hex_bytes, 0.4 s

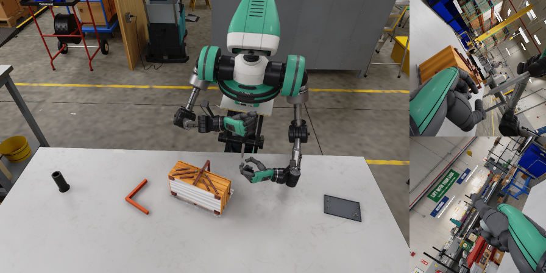R 200 646 803, 90 -22 38, 37 -11 -92, 0, tips 67 95 79, 22 33 70, 5 29 60, -11 28 56, -27 35 68. L 154 885 778, -71 -16 69, 70 -2 71, 4, tips 18 -33 106, 18 -61 107, 6 -43 73, -10 -41 64, -22 -40 58. Base. Camera 1053, -1 69 73, 100 1 0

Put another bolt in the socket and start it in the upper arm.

8DC7C34987FF7F97F7FFF8008008008008008008008008008008008008008008007556FC7CEAEE5876D5F408008008008008008008007FF80E80080680E80680880C800800800
